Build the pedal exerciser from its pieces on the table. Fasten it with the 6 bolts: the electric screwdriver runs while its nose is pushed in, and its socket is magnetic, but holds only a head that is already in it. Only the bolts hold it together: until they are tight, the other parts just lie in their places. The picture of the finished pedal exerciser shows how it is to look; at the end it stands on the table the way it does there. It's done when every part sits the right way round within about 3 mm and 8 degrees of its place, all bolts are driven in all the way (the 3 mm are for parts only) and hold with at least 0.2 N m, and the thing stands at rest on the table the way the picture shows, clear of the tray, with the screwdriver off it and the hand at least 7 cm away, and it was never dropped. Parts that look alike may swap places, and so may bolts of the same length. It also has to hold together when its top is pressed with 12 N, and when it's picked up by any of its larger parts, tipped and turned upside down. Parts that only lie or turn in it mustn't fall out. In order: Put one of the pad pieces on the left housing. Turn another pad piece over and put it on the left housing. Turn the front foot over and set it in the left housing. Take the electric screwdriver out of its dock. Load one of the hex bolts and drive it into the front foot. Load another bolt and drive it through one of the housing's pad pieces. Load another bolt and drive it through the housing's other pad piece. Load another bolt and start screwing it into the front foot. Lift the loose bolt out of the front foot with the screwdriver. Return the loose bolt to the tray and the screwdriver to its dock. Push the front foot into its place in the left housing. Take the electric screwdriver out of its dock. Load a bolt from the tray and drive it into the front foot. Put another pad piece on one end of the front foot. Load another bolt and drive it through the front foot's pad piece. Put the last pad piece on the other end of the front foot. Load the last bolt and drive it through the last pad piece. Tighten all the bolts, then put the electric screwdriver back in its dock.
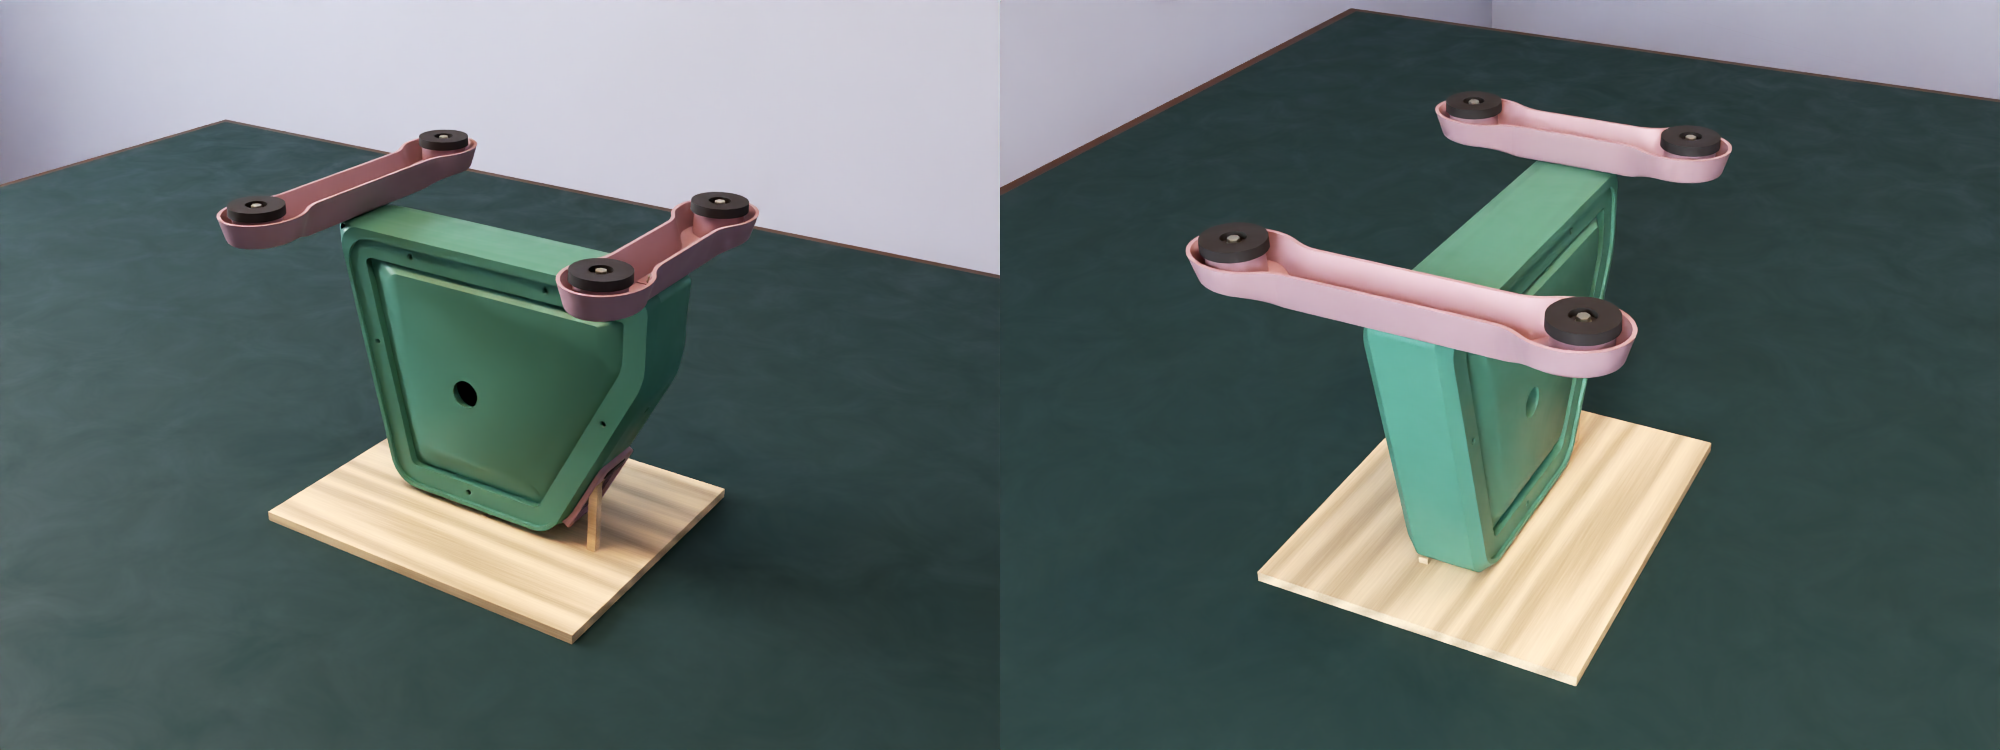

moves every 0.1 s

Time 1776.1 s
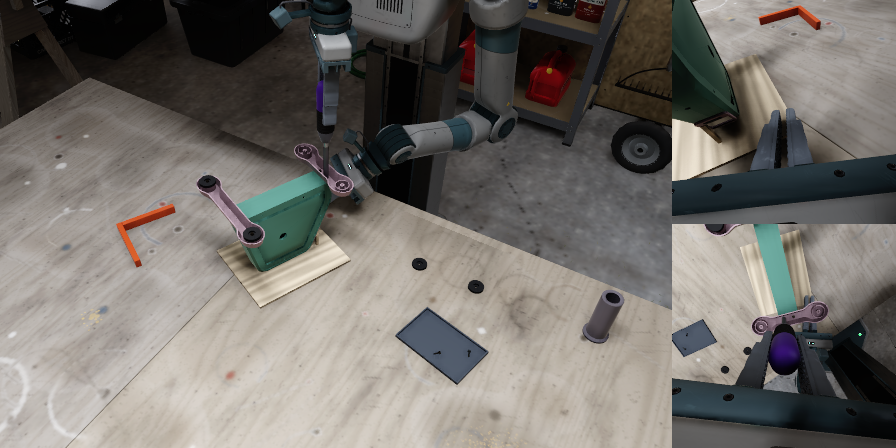C544 R498660489497600501479499598033e425587529 L480738507420555475470501595008e599718574

R501500495506500500500
R502501494507500501500
R502501493
R502502493e510500494
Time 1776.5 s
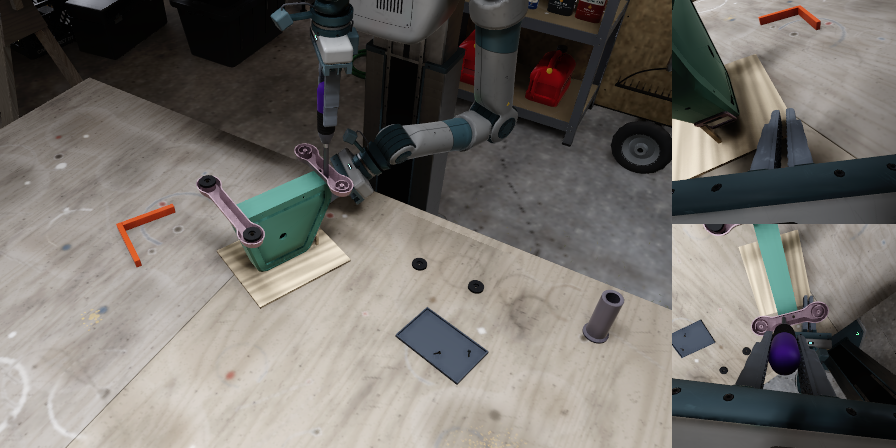C544 R498660489496600503479496598033e427587528 L480738506420555475470501595008e599718574

hold
hold
hold
hold
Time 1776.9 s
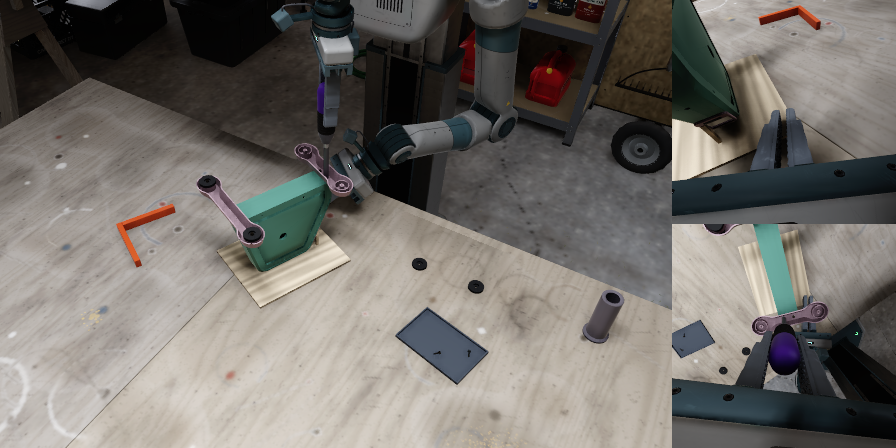C544 R498660488496600503479496598033e427586527 L480738507420555475470501595008e599718574

hold
hold
hold
hold
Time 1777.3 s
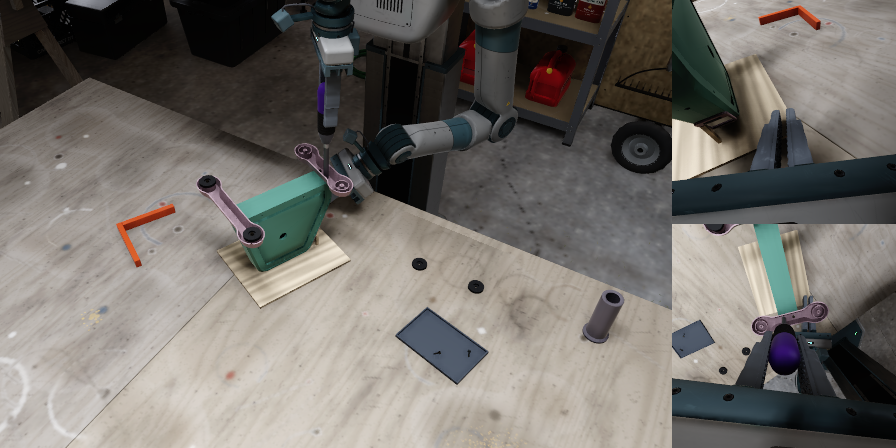C544 R498660488496600503479496598033e428586527 L480738507420555475470501595008e599718574

hold
hold
hold
hold
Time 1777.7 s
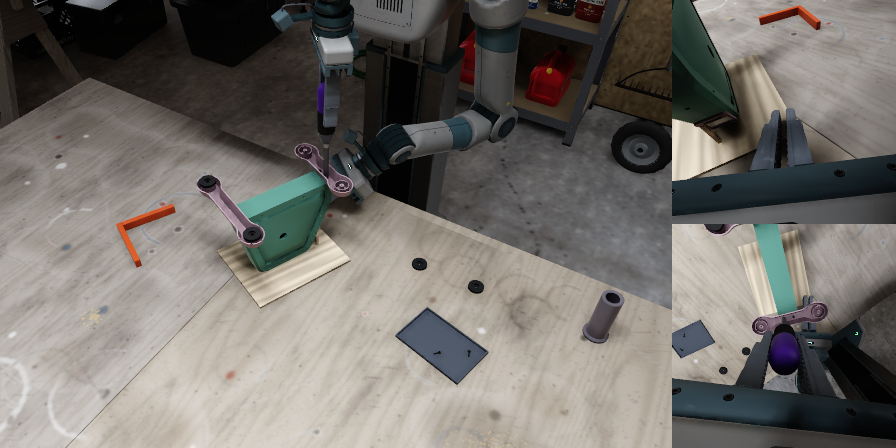C544 R498660488496600503479496598033e427586527 L480738507420555475470501595008e599718574

hold
hold
hold
hold
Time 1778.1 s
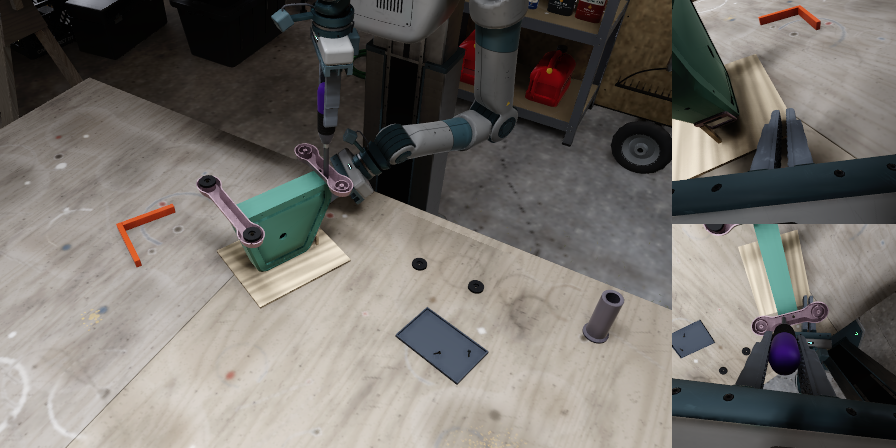C544 R498660488496600503479496598033e428586527 L480738507420555475470501595008e599718574

hold
hold
hold
hold
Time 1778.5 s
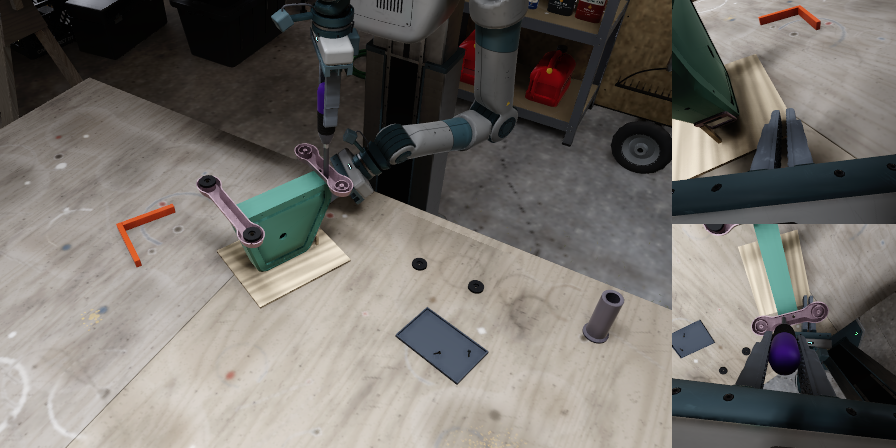C544 R498660488496600503479496598033e427586527 L480738507420555475470501595008e599718574

hold
hold
hold
hold
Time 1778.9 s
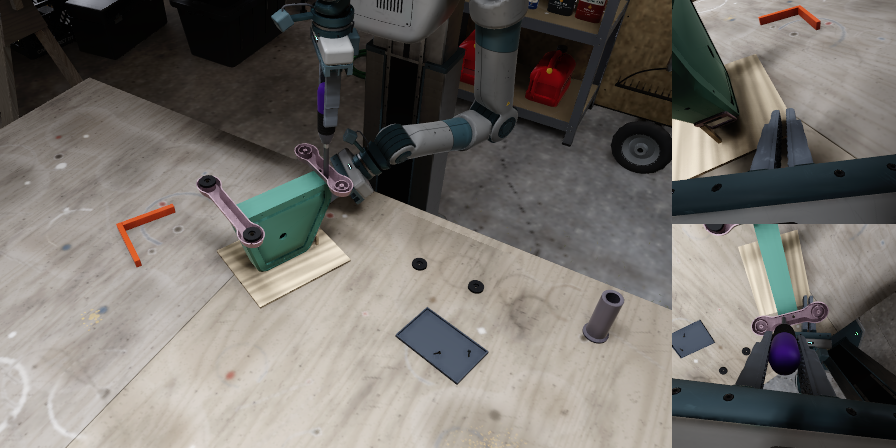C544 R498660488496600503479496598033e428586527 L480738507420555475470501595008e599718574

hold
R501502495505500500500
R502501494507500501500
R502502493
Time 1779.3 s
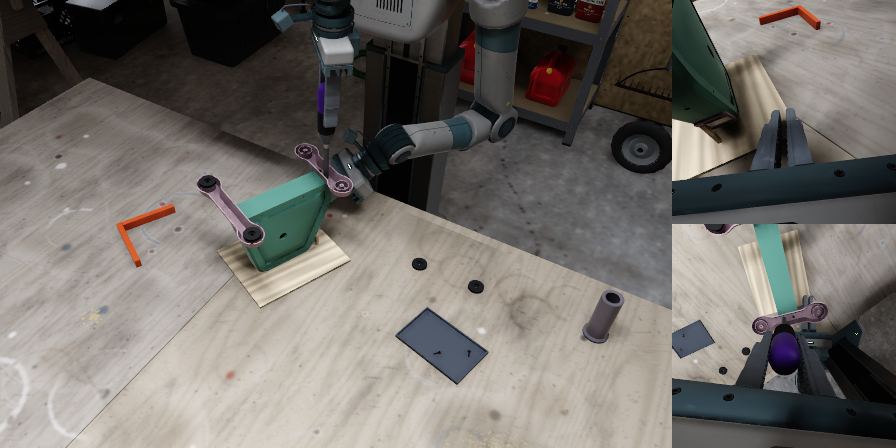C544 R498660488496600504479495598033e428586527 L480738507420555475470501595008e599718574

R502502492
hold
hold
hold
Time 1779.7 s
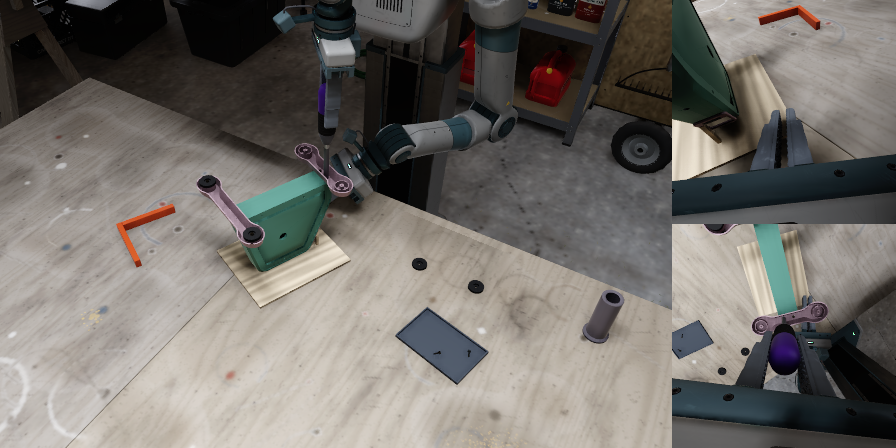C544 R498660488495600505479494598033e429587527 L480738507420555475470501595008e599718574

hold
hold
hold
hold
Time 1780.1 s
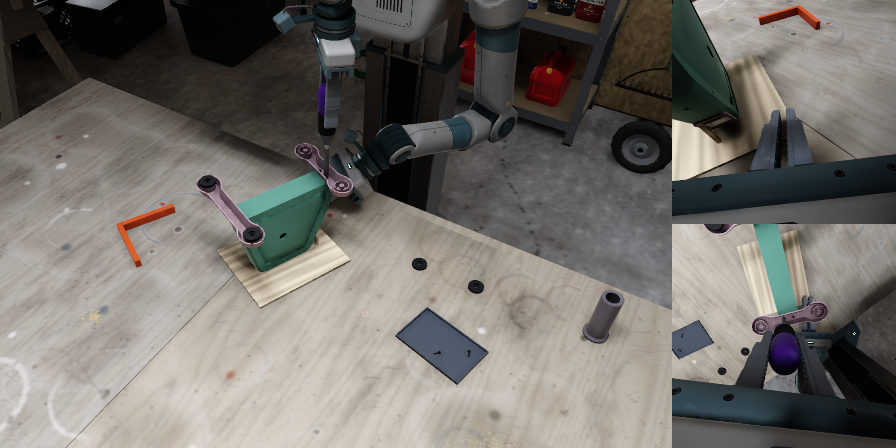C544 R498660488495600505479494598033e429587527 L480738507420555475470501595008e599718574

hold
hold
hold
hold
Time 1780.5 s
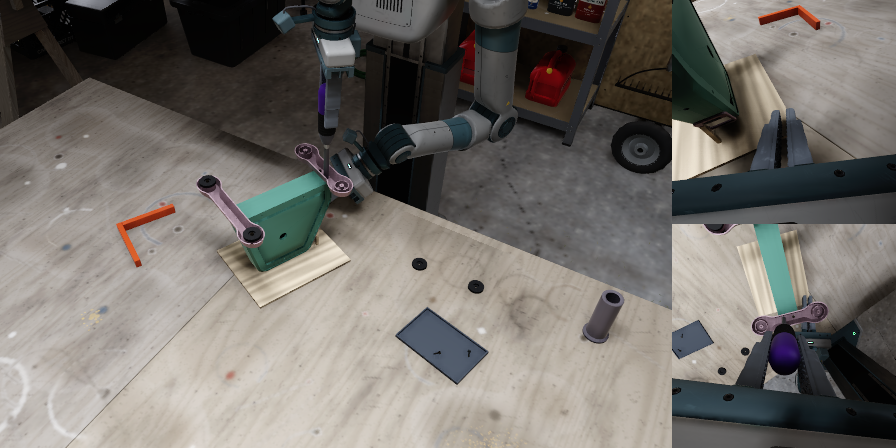C544 R498660488495600505479494598033e429587526 L480738507420555475470501595008e599718574

hold
R502502493506500501500
R502502493507500501500
R503502492
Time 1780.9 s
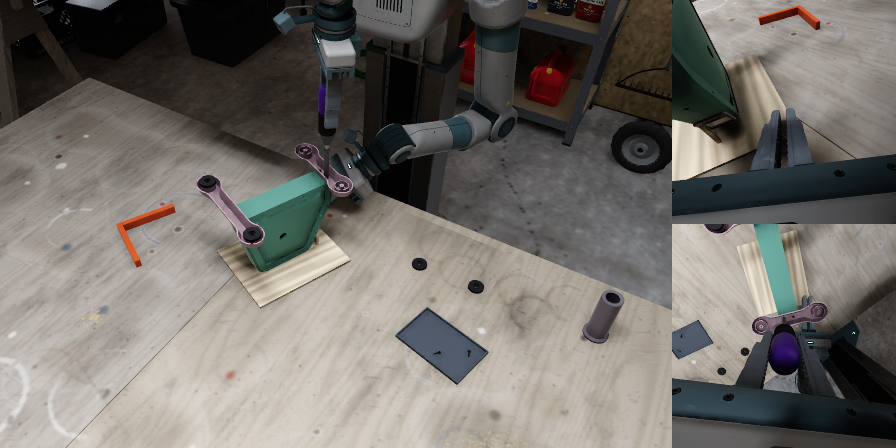C544 R499660488495600505479494598033e429587526 L480738507420555475470501595008e599718574

R503502492
R503502492
hold
hold
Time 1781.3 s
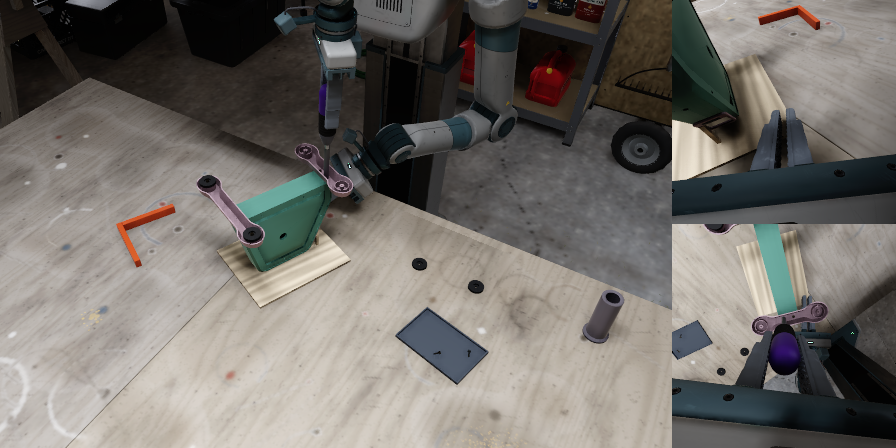C544 R499660487495600506479493597033e430587526 L480738507420555475470501595008e599718574

hold
hold
hold
hold
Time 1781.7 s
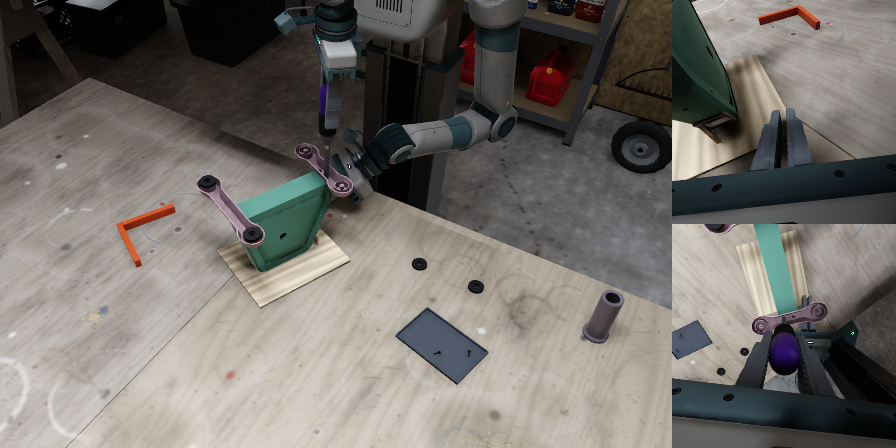C544 R499660487495600506479493597033e430587526 L480738507420555475470501595008e599718574

hold
hold
hold
hold
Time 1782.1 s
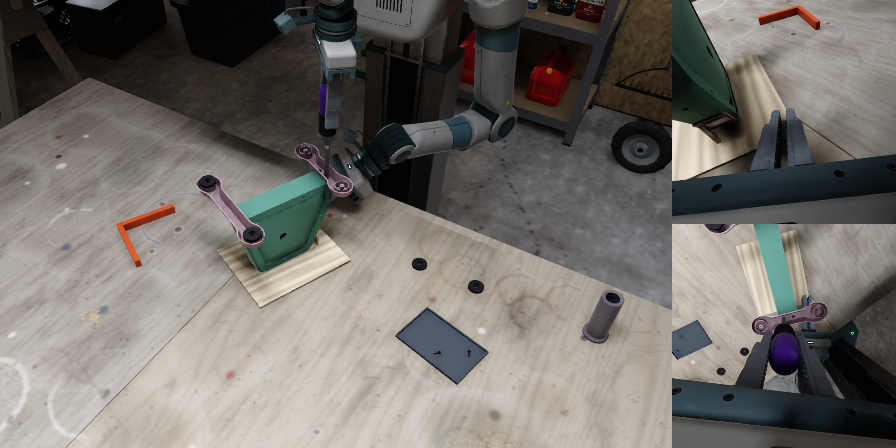C544 R499660487495600506479493597033e430587526 L480738507420555475470501595008e599718574

hold
hold
hold
hold
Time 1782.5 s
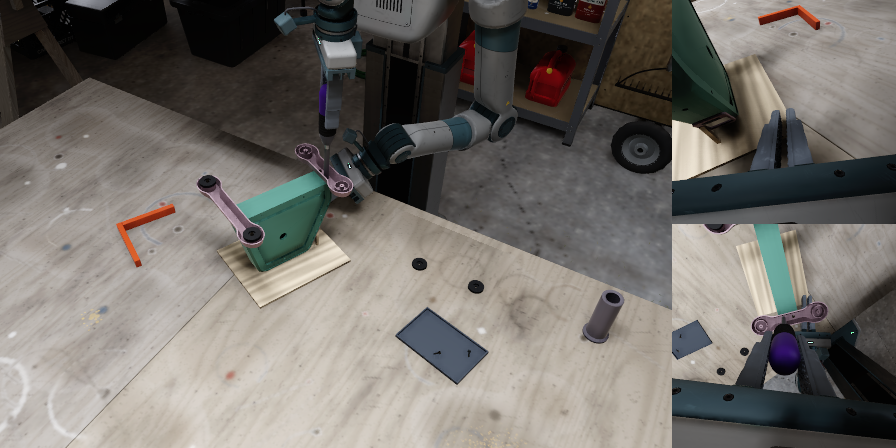C544 R499660487495600506479493597033e430587526 L480738507420555475470501596008e599718574

hold
hold
hold
hold
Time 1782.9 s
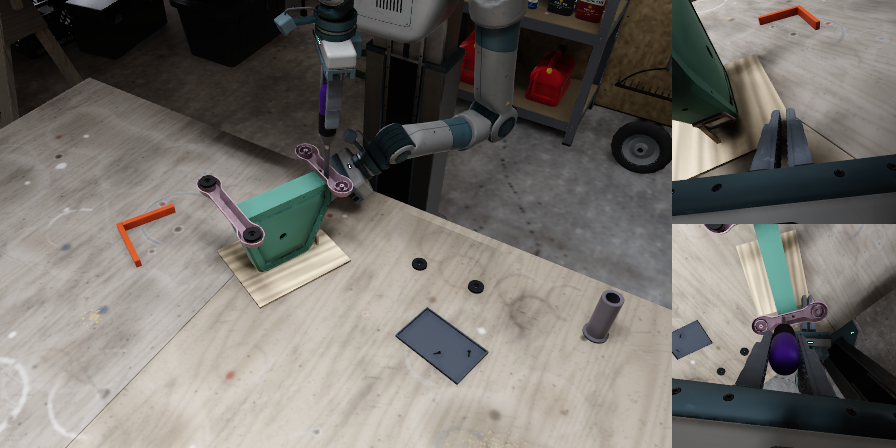C544 R499660487495600506479493597033e430587526 L480738507420555475470501596008e599718574

hold
hold
hold
hold
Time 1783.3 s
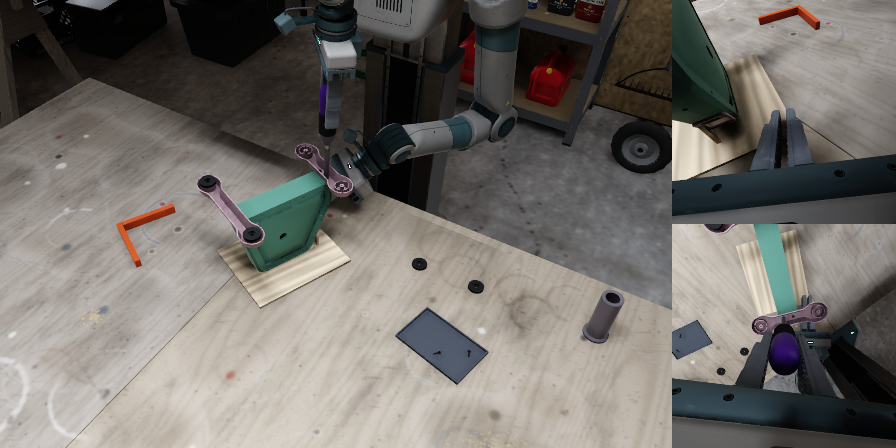C544 R499660487495600506479493597033e430587526 L480738507420555475470501596008e599718574

hold
hold
hold
hold
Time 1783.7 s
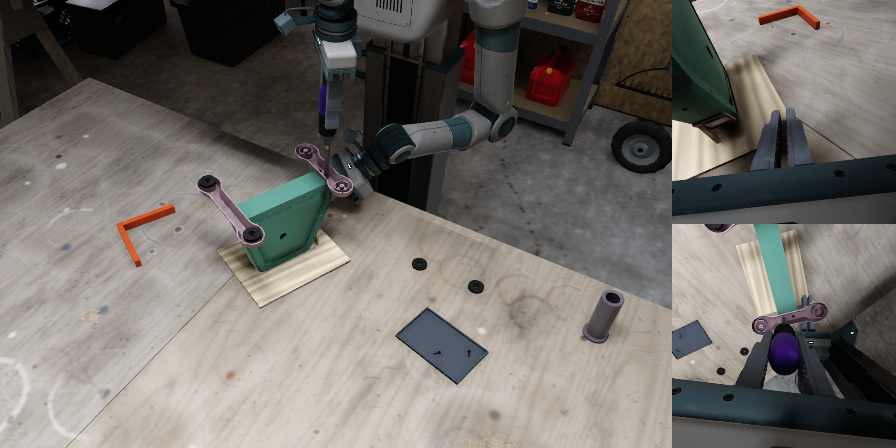C544 R499660487495600506479493597033e430587526 L480738507420555475470501596008e599718574

R502503492506500501500
R502503492507500501500
R503503491507500502500
R503504491
